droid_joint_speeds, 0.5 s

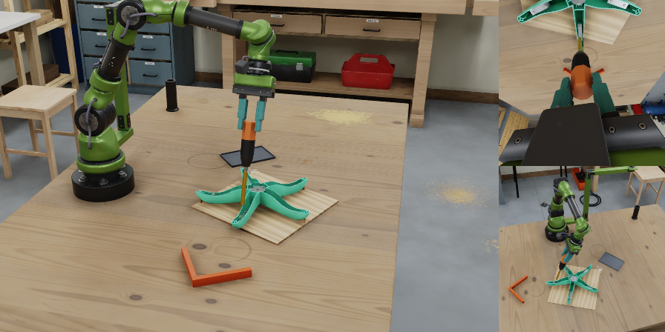R joints -2 21 4 83 -54 98 -109, 435 -42 247, -3 -39 -92, 100 1 -3, 31. Camera 788 -1380 809, -23 87 -44, 97 25 -1

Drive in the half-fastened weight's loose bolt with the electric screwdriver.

[0.04, 0.02, -0.01, 0.09, 0.03, -0.15, 0.07, 0.77]
